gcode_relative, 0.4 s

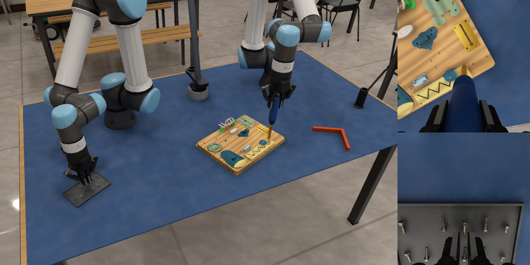R 416 -625 40, 6 3 -100, -44 90 0, 8. L 473 124 213, -1 0 -100, 21 98 0, 32. Camera 1337 -579 925, -71 31 -63, 40 92 1

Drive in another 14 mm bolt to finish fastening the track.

T1 G91 G1 X-0.9 Y-0.1 Z-8.9 A0.0 B0.0 C0.0 S9.0
T2 G91 G1 X0.5 Y-0.2 Z-1.0 A0.0 B0.0 C0.0 S0.0
